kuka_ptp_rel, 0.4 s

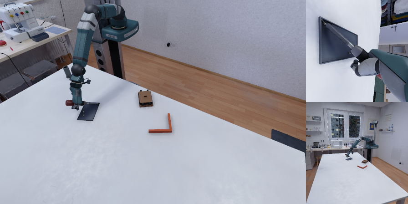R joints 77 68 67 3 -55, 207 -726 34, -42 -39 -82, 81 -58 -14, 0, tips 35 65 102, 21 40 64, 5 40 63. Torso joints 641. Base. Camera 942 -1101 780, -31 63 -71, 89 46 2

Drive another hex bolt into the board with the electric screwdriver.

PTP_REL {A1 -0.08, A2 0.33, A3 0.05, A4 -0.38, A5 0.05}
